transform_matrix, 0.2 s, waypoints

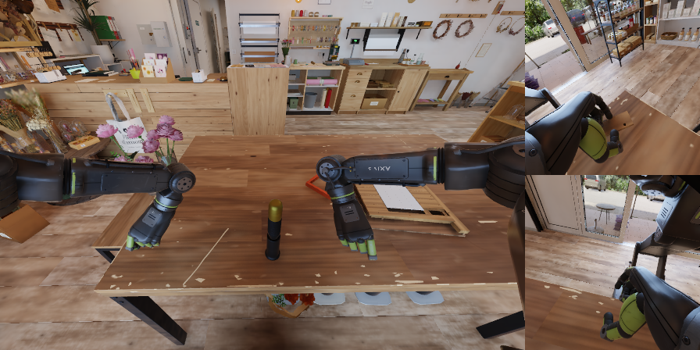R 369 -279 113, -4 -47 -88, -99 12 -1, 31, tips 16 15 108, 16 78 109, 6 43 74, -10 41 66, -21 39 60. L 414 331 79, 14 33 -93, 92 -40 0, 12, tips 17 -28 106, 17 -65 108, 7 -45 63, -11 -43 56, -22 -41 51. Base. Head -1 37. Camera 110 -1 545, 79 -1 -61, -1 -100 0
right matrix: -0.109 -0.993 -0.045 0.369 -0.874 0.117 -0.471 -0.279 0.473 -0.012 -0.881 0.113; gripper: 0.031; thumb: 0.016 0.015 0.108; index: 0.016 0.078 0.109; middle: 0.006 0.043 0.074; ring: -0.010 0.041 0.066; little: -0.021 0.039 0.060
left matrix: 0.370 0.919 0.139 0.414 0.857 -0.395 0.330 0.331 0.358 -0.003 -0.934 0.079; gripper: 0.012; thumb: 0.017 -0.028 0.106; index: 0.017 -0.065 0.108; middle: 0.007 -0.045 0.063; ring: -0.011 -0.043 0.056; little: -0.022 -0.041 0.051
base: 0.000 0.000 0.000
head: -0.012 0.652

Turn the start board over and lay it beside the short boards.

right matrix: -0.170 -0.979 -0.109 0.378 -0.909 0.199 -0.367 -0.262 0.381 0.036 -0.924 0.120; gripper: 0.022; thumb: 0.016 0.021 0.107; index: 0.016 0.072 0.106; middle: 0.006 0.043 0.071; ring: -0.010 0.041 0.063; little: -0.021 0.039 0.057
left matrix: 0.353 0.895 0.271 0.419 0.866 -0.423 0.268 0.312 0.354 0.140 -0.925 0.087; gripper: 0.000; thumb: 0.017 -0.034 0.104; index: 0.018 -0.058 0.105; ring: -0.010 -0.043 0.056; little: -0.021 -0.041 0.051
head: -0.010 0.653
